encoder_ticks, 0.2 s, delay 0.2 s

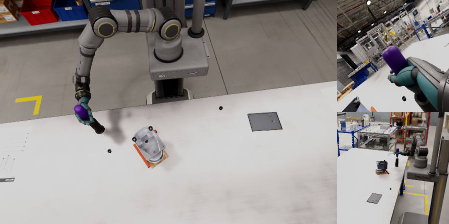R joints 71 62 -2 86 94 83 -63, 395 -352 177, 67 73 -13, 74 -67 1, 0, tips 15 44 101, 17 64 105, 3 43 104. Torso joints 582. Base. Camera 754 -33 870, -46 0 -89, 9 100 -4
2860,2756,2028,3026,3121,2988,1328,0,15,44,101,17,64,105,3,43,104,582,0,0,2048

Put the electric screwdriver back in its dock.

2861,2798,2030,2998,3123,2984,1310,0,15,50,98,17,63,105,4,42,103,582,0,0,2048
